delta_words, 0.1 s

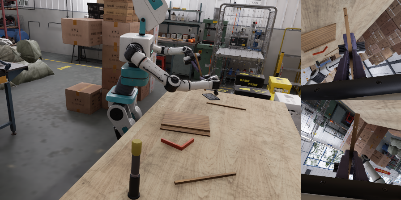R 421 463 1806, -12 10 99, -92 37 -14, 10. L 396 410 1832, 29 40 -87, 92 -37 14, 10. Base. Camera 678, 2 35 94, 100 -7 0

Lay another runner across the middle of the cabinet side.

R left 1 tipaway 0 close 10 L right 0 tipaway 0 open 26
